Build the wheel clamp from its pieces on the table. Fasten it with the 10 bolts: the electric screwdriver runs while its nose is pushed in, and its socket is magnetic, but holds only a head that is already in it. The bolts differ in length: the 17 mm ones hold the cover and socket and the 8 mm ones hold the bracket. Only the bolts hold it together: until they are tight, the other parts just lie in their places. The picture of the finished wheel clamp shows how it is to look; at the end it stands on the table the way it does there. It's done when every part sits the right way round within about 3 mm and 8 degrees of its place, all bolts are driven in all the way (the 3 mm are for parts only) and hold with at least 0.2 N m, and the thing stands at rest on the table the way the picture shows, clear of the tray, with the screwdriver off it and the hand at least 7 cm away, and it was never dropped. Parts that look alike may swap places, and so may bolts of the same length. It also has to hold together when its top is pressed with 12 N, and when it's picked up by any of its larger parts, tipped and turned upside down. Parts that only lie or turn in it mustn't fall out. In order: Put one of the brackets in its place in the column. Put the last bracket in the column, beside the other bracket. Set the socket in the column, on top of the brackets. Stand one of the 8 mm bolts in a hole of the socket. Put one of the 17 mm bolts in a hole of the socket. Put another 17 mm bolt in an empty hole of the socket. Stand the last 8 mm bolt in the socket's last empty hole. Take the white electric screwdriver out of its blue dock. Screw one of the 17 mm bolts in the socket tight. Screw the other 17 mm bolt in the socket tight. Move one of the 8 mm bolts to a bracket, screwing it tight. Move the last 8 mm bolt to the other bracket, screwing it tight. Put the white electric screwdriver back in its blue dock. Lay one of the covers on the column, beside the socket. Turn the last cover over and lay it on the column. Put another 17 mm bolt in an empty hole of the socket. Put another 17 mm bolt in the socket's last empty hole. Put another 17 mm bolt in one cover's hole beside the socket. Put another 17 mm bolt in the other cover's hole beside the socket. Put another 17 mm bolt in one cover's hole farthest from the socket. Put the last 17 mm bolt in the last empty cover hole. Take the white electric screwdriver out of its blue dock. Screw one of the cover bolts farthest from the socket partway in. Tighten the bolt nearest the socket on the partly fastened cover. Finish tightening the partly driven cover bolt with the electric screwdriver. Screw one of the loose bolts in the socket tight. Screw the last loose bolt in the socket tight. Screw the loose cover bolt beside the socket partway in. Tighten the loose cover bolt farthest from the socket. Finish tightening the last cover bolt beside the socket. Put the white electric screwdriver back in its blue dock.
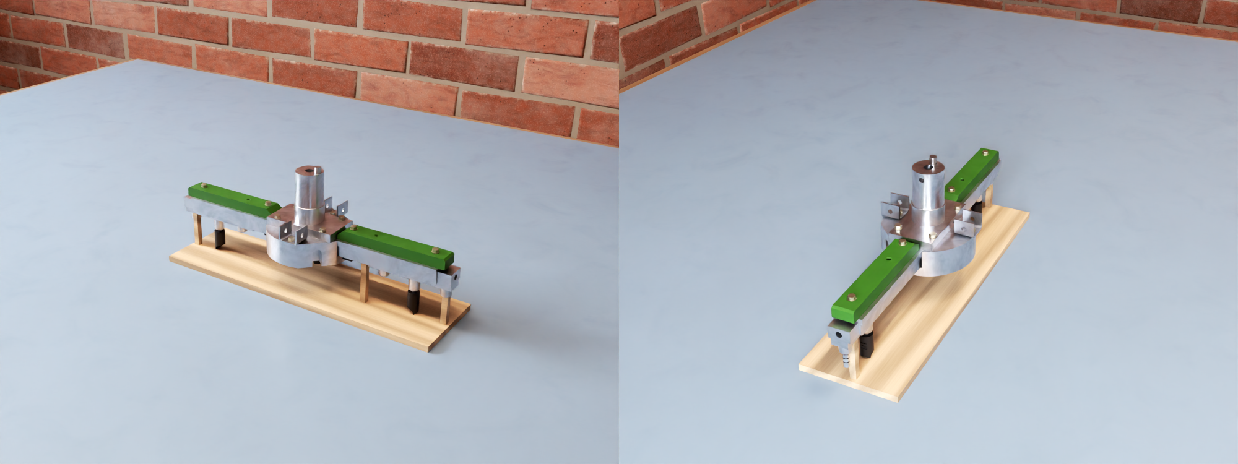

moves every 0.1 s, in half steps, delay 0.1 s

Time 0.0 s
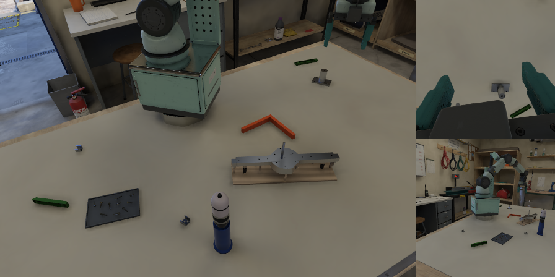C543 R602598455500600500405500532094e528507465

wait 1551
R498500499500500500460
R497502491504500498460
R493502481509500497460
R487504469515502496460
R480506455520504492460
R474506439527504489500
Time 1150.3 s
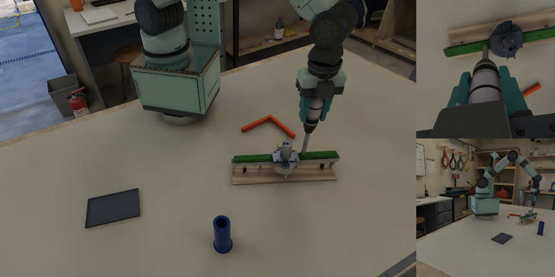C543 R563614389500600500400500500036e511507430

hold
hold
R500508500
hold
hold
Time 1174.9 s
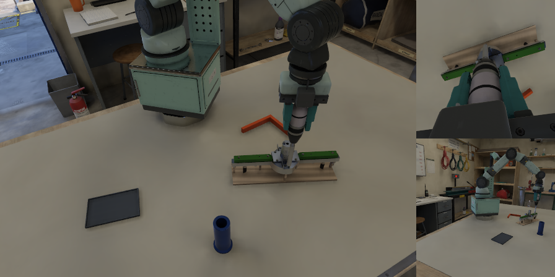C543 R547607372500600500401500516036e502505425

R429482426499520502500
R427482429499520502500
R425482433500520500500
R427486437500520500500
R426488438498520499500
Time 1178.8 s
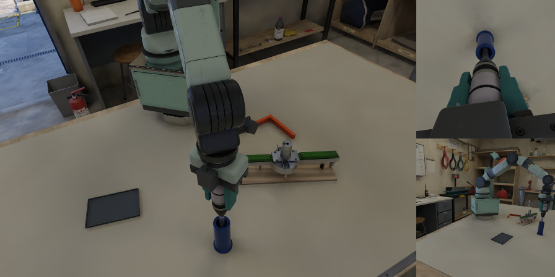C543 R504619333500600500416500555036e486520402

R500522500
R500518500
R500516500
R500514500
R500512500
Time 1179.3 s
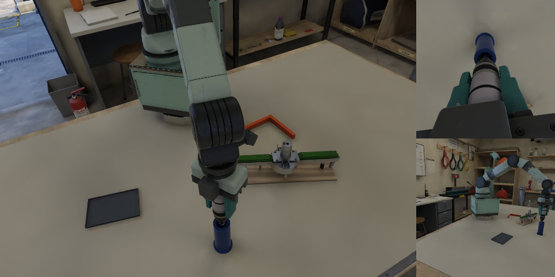C543 R503626333500600500416500555036e487524400

R500510500
R500512500
R501512498
R501508498
R502504501
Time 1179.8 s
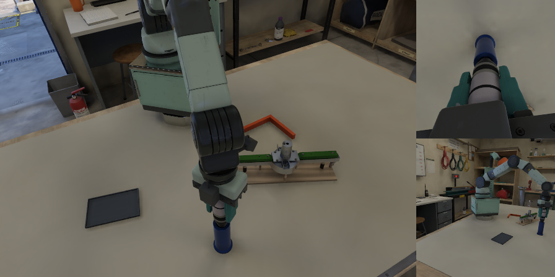C543 R503630333500600500416500555036e487526399

R502502501
hold
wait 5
R502502501501500498515
hold
hold
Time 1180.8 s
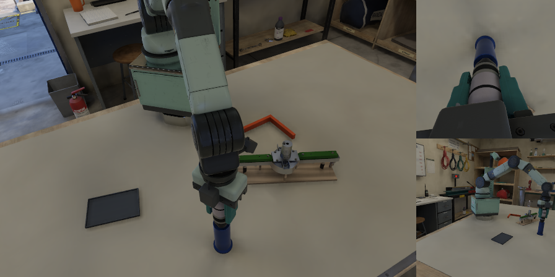C543 R503630333499600499416500555036e487526399

hold
hold
hold
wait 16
R500496500
R499488502
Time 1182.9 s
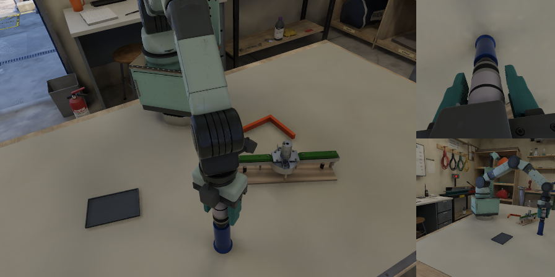C543 R504630333500600500416500555051e487526398

R499474502
R502458501
R503442499
R501428498
R498428499
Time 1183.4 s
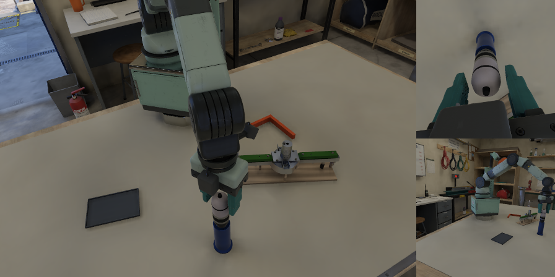C543 R504619333500600500416500555051e486521401

R501434498
R500448500
R502462501
R502476501
R502488501
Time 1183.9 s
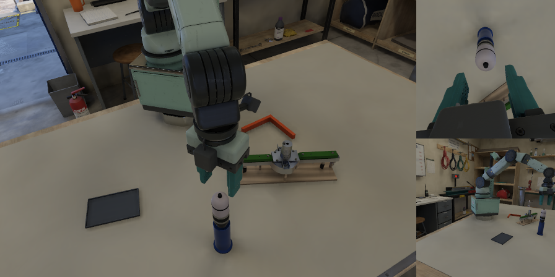C543 R504605333500600500416500555051e485515406

R500494500
hold
hold
hold
hold
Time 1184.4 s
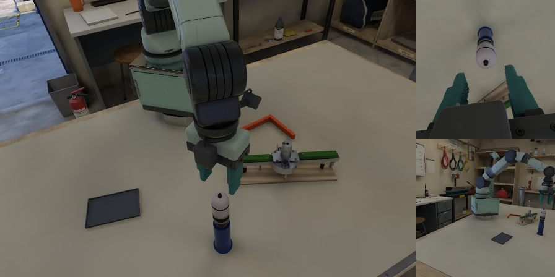C543 R504604333500600500416500555051e485514406

hold
hold
hold
hold
hold
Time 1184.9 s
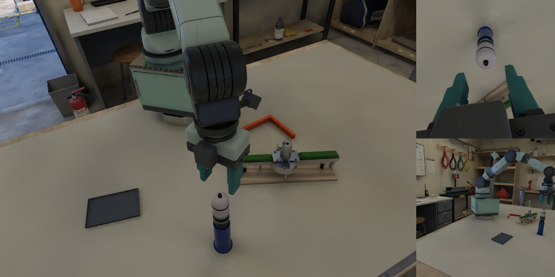C543 R504604333500600500416500555051e485514406

done
